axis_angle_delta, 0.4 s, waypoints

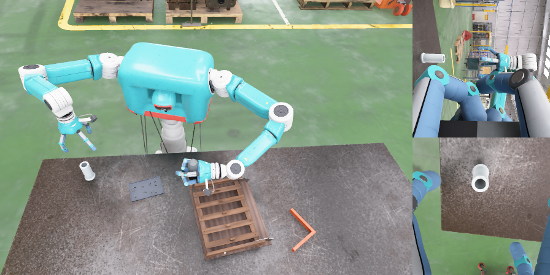R 453 -252 262, 0 -1 -100, 94 -35 0, 101, tips 0 -58 124, 93 0 111, 0 57 123, -96 0 108. L 525 172 270, 25 -97 -1, 70 17 69, 0, tips 0 3 115, 6 0 79, 0 -11 78, -7 0 78. Base. Camera 1047 339 1105, -65 -8 -76, -18 98 4

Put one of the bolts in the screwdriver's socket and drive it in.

right position: 1.1 7.9 -4.7; rotation: 0.00 -0.09 1.00 4.3; gripper: 7.4; thumb: 0.0 1.0 0.0; index: 0.3 0.0 -0.3; middle: 0.0 -1.9 -0.5; ring: 0.0 0.0 0.0
left position: 2.3 2.9 -0.5; rotation: -0.08 0.09 0.99 6.0; gripper: 0.3; thumb: 0.0 0.0 0.0; index: -0.5 0.0 -6.1; middle: 0.0 -1.1 -6.1; ring: -1.4 0.0 -6.2
base: 0.0 0.0 0.0
